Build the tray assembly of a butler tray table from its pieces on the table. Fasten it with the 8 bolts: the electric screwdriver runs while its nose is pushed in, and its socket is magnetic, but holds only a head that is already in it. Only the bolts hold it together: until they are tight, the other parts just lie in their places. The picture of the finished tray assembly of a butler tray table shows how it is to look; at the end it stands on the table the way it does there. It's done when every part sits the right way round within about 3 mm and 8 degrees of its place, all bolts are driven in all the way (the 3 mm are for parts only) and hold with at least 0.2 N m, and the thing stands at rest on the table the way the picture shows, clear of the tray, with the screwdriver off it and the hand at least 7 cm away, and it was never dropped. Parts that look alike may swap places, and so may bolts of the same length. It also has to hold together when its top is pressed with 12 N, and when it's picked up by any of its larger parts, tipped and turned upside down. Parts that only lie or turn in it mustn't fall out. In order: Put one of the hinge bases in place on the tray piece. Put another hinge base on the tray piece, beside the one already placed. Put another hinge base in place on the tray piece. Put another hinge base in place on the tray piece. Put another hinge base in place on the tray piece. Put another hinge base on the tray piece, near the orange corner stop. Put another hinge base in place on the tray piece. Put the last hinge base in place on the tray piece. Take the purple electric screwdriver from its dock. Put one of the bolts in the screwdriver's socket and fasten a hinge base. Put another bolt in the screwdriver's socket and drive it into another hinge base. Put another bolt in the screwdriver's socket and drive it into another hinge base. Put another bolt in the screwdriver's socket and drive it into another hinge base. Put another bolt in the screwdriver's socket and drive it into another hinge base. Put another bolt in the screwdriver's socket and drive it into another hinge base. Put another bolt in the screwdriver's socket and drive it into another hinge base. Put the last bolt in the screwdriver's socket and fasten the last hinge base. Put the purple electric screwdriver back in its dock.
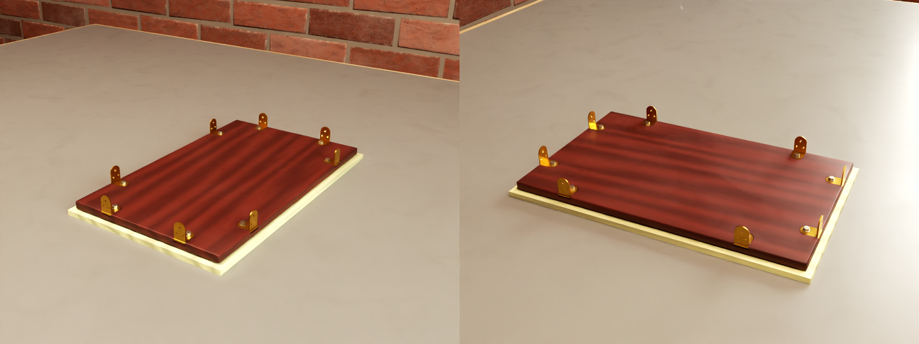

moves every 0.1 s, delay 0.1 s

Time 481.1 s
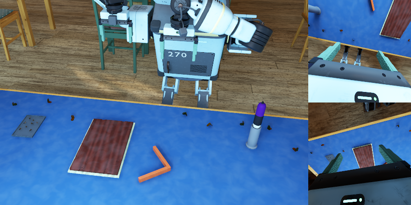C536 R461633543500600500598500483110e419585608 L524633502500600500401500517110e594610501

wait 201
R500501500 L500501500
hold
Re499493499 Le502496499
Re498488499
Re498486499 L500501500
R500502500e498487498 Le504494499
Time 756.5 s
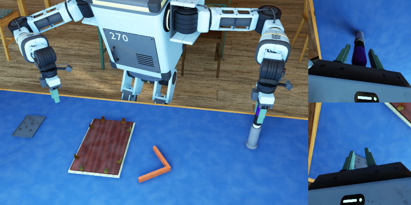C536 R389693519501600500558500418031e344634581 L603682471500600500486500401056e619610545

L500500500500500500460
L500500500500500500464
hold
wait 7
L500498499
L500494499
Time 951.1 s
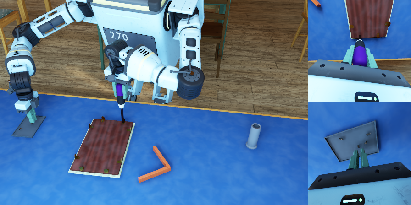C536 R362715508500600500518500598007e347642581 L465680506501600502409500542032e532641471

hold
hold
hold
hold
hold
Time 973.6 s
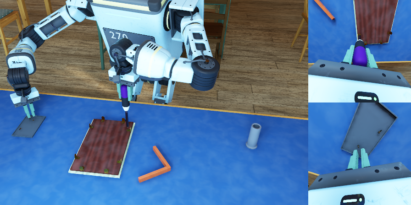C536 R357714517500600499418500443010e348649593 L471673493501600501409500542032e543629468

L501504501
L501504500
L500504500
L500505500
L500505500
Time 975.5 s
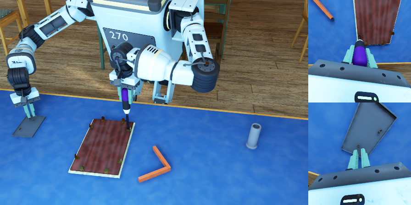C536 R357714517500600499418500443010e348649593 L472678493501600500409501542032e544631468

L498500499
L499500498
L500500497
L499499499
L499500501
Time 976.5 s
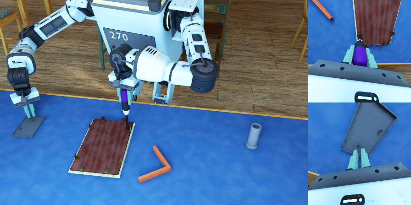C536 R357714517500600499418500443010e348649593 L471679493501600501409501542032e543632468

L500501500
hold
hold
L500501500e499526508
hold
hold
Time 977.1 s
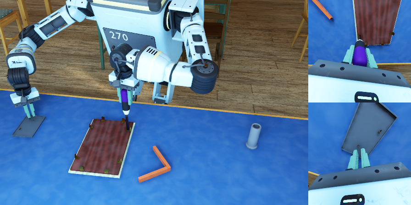C536 R357714517500600499418500443010e348649593 L471679493501600501409501542032e543636469

hold
hold
L500502500
L500504500
L500505500
L500505500
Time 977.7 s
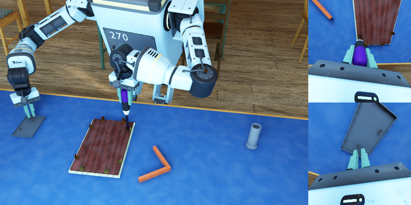C536 R357714517500600499418500443010e348649593 L471679493501600501409501542032e543639470

hold
L500504500
hold
L500504500
hold
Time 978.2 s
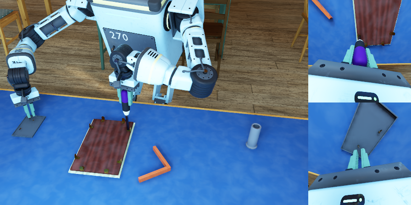C536 R357714517500600499418500443010e348649593 L471680493501600501409501542032e543639470

hold
hold
Le500511505
hold
hold
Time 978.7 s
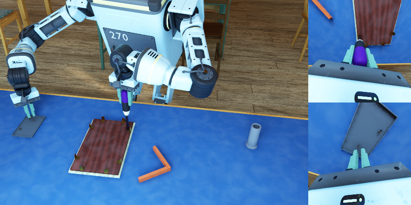C536 R357714517500600499418500443010e348649593 L471680493501600501409501542032e543640471

hold
hold
hold
L500504500
hold
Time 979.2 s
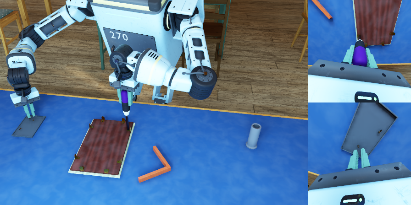C536 R357714517500600499418500443010e348649593 L471680493501600501409501542032e543641472

hold
hold
hold
hold
hold
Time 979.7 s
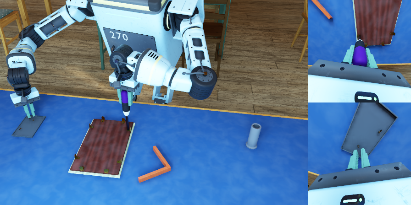C536 R357714517500600499418500443010e348649593 L471680493501600501409501542032e543641472

hold
hold
hold
hold
L500504500
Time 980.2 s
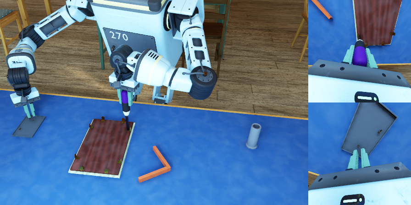C536 R357714517500600499418500443010e348649593 L471680493501600501409501542032e543642472

hold
hold
hold
hold
hold
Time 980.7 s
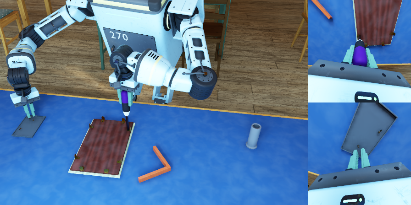C536 R357714517500600499418500443010e348649593 L471680493501600501409501542032e543642472

hold
R501502499
R502504498
R502507497
R502509497
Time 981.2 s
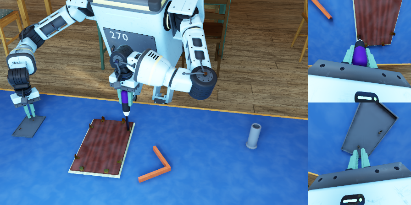C536 R357715516500600499418500443010e348649593 L471680493501600501409501542032e543642472

R502509498
R501507498
hold
R500501499
R500500500500500500490
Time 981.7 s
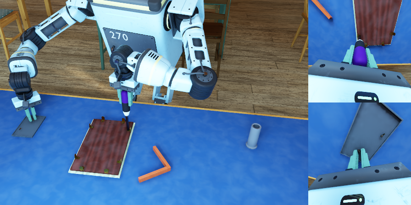C536 R358719515500600499418500443010e350651591 L471680493501600501409501542032e543642472

hold
hold
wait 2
R502499498
R503499497
R504500496
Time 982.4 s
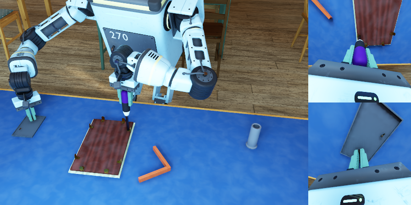C536 R358719515500600499418500443006e350651591 L471680493501600501409501542032e543642472

R504501497500500500514
R503501498500500500504
hold
R500499500
R499496500
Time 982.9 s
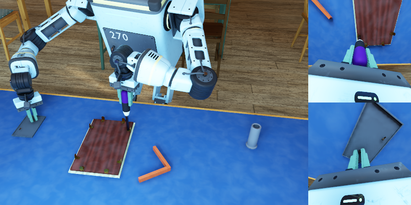C536 R360719514500600499418500443010e350652590 L471680493501600501409501542032e543642472

R498493501
R498491503
R498492503
R498494503500500500503
hold
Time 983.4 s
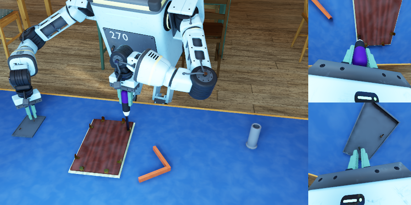C536 R359715515500600499418500443010e349651591 L471680493501600501409501542032e543642472

R499500500500500500497
hold
R500500500
hold
R500500500
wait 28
R500502500500499500500
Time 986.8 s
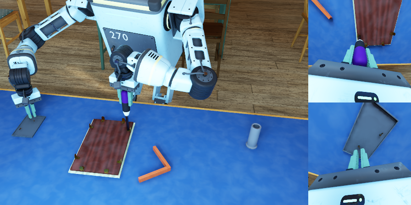C536 R358714515500600499418500443009e349650592 L471680493501600501409501542032e543642472

R499505500500497500500
R499508500500495500500
R499511500500494500500
R499511500500495500500
R499507500
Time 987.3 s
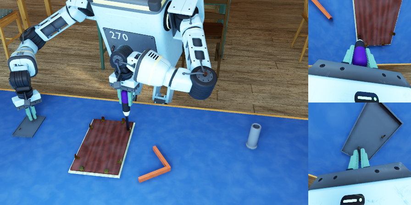C536 R358718516500600499423500437009e349651592 L471680493501600501409501542032e543642472

R499503499
hold
hold
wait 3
R500500500500500500491
hold
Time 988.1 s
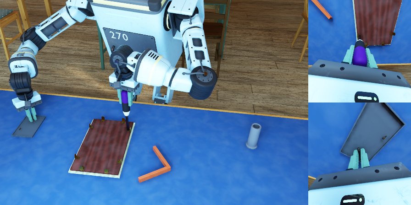C536 R358719515500600499423500436009e350652592 L471680493501600501409501542032e543642472

hold
hold
hold
hold
hold
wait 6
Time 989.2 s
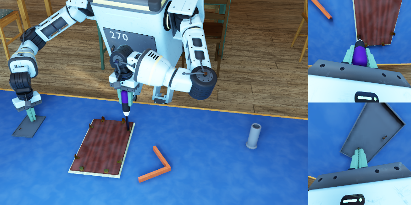C536 R358719516500600499423500436002e350652592 L471680493501600501409501542032e543642472

L498503494505500499500e501496498
R500499500 L496501486511500497500e501488495
R500496500 L495501480516500496500
R500494500 L495503478517500496500
R500494500 L495506479517500497500
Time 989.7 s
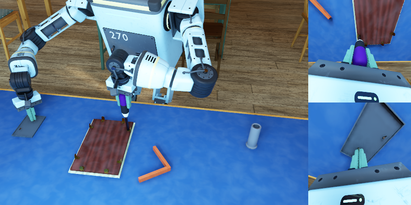C536 R358719516500600499423499436002e349651592 L470680488505599515409498542032e543638470

R500493500 L496507481516500497500e491496498
R500494500 L497504487511500498500e493491497
R500497500 L498499494506500499500
R500499500 L499494499e498492497
L500489501
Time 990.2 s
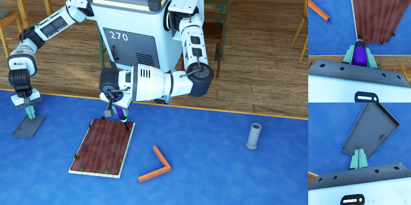C536 R358716515500600499423499436002e349650592 L468682479510592538409493541032e539636469

L501487500
L501488499
L500491499
hold
hold
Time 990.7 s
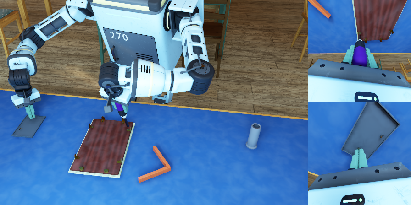C536 R358715515500600499423499436002e349650592 L468676479510592539409492541032e539633468

hold
hold
hold
hold
hold
R500500500
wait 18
R500499500
R501496500
R503493499500499499500
R510490497499498497500
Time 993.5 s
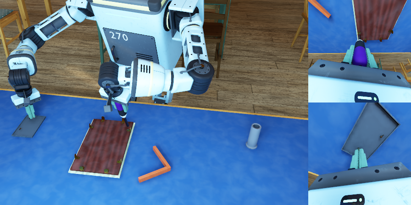C536 R358715515500600499423500436002e349650592 L468676480510592539409492541032e539633468

R520489493497497494500 L499499499
R533490487494494490500e501501496 L497496499500500502500
R543493483493492486500 L493493500499499505500
R549495481491491484500 L485489501496498511500
R552496481490491484500 L477486502494497517500
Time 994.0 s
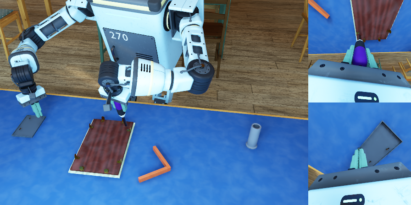C536 R371710510515599492430505429002e349651590 L466675479506592538409489540032e539633468

R553495481490491485500 L473483502493496522500
R552494480489491485500 L471482502493496523500
R552494481488492484500e512514493 L473485502493496521500
R552494481488493484500 L476489502494497517500
R553494481487492485500 L483493502496498512500
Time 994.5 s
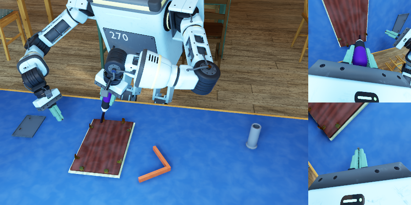C536 R400707500545587479445508417002e356659586 L453667480470592525416462538032e544635469

R551496481487493486500 L491498501498499506500
R545496483488494488500 L496499500
R537497487491496490500 L498499500500500501500
R524499492494497494500 L500499500
R513501496497499497500
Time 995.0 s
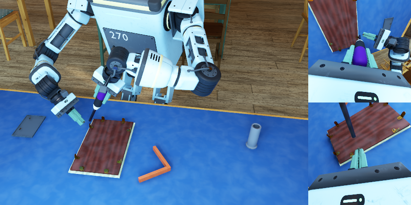C536 R425705490566568469456502410002e366669581 L447665481459589521420454538032e545636470

R505501498499500499500
R502501500
hold
L500499500
hold
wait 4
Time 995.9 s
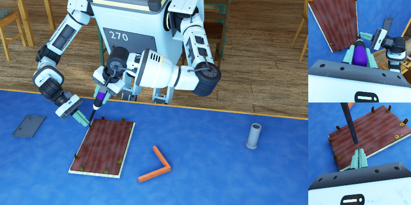C536 R429705489569565468457500410002e368670580 L447665481459589521420454538032e545636470

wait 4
L499501500
L497505501
L496507501
L497506501
R500499500 L498504501504490498500
L498504501512474495500e500502500
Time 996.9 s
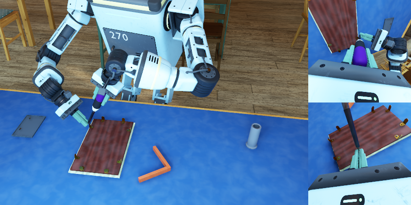C536 R429705489569565468457500410002e368670580 L446668481459589521420454538032e544638470

L498502500518463492500
L499501499520460491500
L499501500510479496500
L499501501493514504500
L499500502481538509500
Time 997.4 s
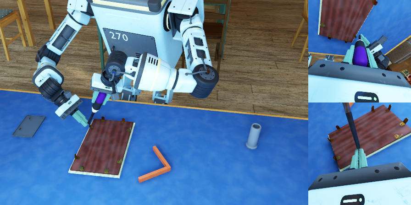C536 R428705489568566468457500410002e367670580 L445669481458588521410462481032e543639470

L500501502478547511500
L501502501477548511500e501495499
L501502499477548511500
L500502498479543509500
L499502499483534507500
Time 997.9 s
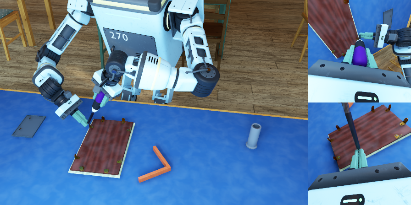C536 R428705489568566468457500410002e367670580 L446669481458588521438456565032e544637470

L498501500493512503500
L499500501509481496500
L499500501519460491500e500501501
L499500501522453490500
L499500500523452490500
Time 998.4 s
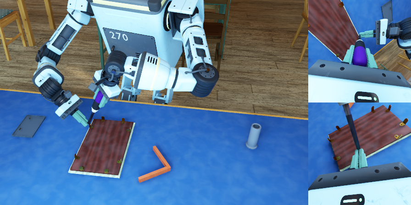C536 R429705489568566468457500410002e367670580 L445670481459589521437456564032e543637470

L499501500523453490500
L499500500518463492500
R500499500 L499500500508482496500
hold
hold
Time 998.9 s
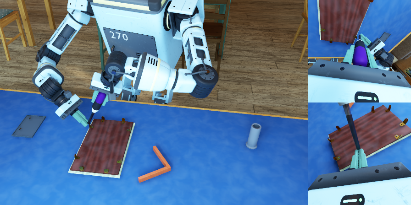C536 R429705489568566468457500410002e368670580 L445669481458588521409459493032e543639471

hold
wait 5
R500500500499500500514
R500500500499500500507
hold
R497499502 L501497499
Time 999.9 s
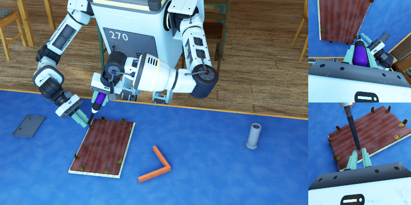C536 R429705489568565467457499410016e368670580 L445670481458588521409459493032e543639471

R493498503500499500500 L502495496
R484497505499497503500 L500494489498502498500
R474498506498495506503 L497495480495505495500
R463501505496492511500 L491497469492509493500
R455504505495488516500 L486500459490512491500e467479493
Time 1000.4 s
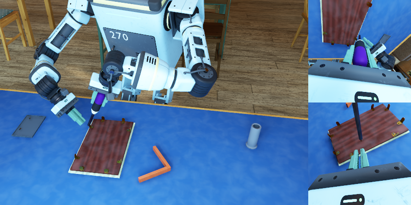C536 R422704491567568469461496408007e364668582 L445668477462591519408462498032e540637470

R450505504494484520500 L483501454490513489500
R448506504495482521500 L482501453490514488500
R447506505496481521500e485478495 L482501454490514488500
R446505506497480520500 L483502455490514488500
R446505505498479519500 L485504461492512489500
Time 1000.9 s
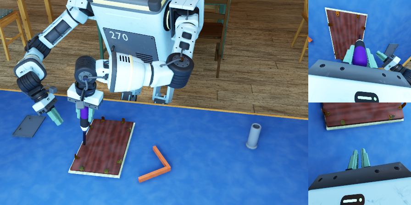C536 R396707493547585478494479403010e356658581 L436669453486598510405483526032e518625468

R447506503499478519500 L487505468494510491500
R448506502500478519500 L492504478496507494500
R449505503501478518500 L496503487497504497500
R450506504502478517500
R452506503503478516500
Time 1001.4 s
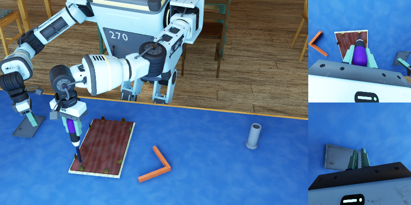C536 R367710496522597491540483410010e352649577 L430672438501600502409500542032e498619475

R459507503503482514500
R470508502503486510500
R482508501502492506500
R492506501501496503500
R497503501
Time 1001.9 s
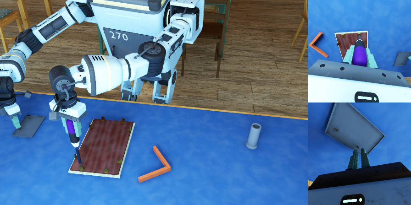C536 R348714497502600500567499426010e352646573 L430672438501600501409500542032e497619475

hold
hold
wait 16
L500500500
L501501500
L502503501
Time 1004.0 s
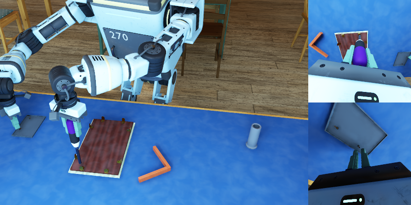C536 R347715497501600500568500426010e352646573 L430672438501600501409500542032e497619475

L502504501
L502504502
L501504502
L501504501
L500505501
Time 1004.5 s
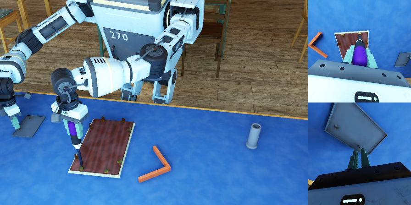C536 R347715497501600500568500426010e352646573 L431675439501600501409500542032e499621474

L500504500
L500504500
L500504500
L500504501
L500504500
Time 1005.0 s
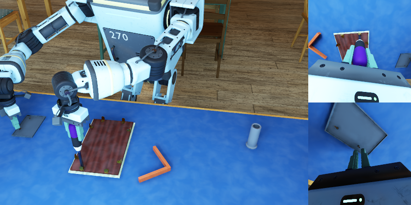C536 R347715497501600500568500426010e352646573 L431677439501600501409500542032e499622475

L500499500
hold
hold
hold
hold
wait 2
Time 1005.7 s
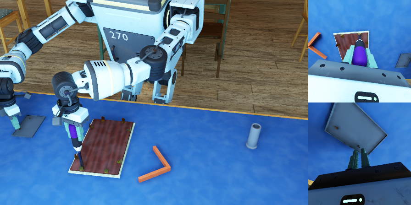C536 R347715497501600500568500426010e352646573 L431677439501600501409500542032e499622475

L500500500
L500501500
L499502501
L498502502
L498501502
L500501502
L502501501
L504500500
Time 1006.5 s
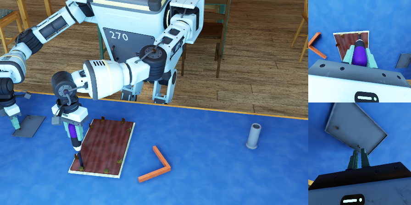C536 R347715497501600500568500426010e352646573 L431678439501600500409501542032e499623475

hold
L499500501500500499500
hold
L499500502
L500500501
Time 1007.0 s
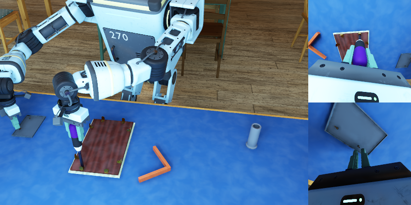C536 R347715497501600500568500426010e352646573 L431678439501600501409501542032e499623474

L500501500
L500501499
hold
hold
hold
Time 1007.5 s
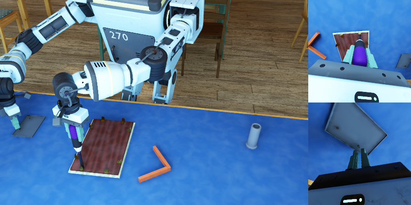C536 R347715497501600500568500426010e352646573 L431679439501600501409501542032e499623475

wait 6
L500502500
L500505500
L500506500
L501506500
hold
L501505500
